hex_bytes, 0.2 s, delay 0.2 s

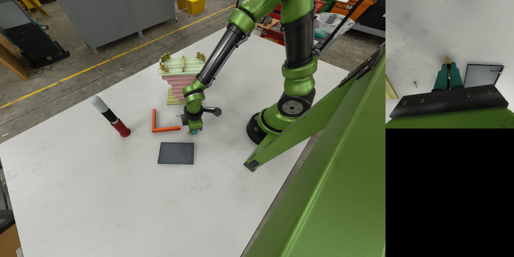R 3 499 287, 0 100 0, 22 0 -98, 9. Camera 1291, 0 86 51, 100 0 0

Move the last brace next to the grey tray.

7FF7FF813800800800EE6
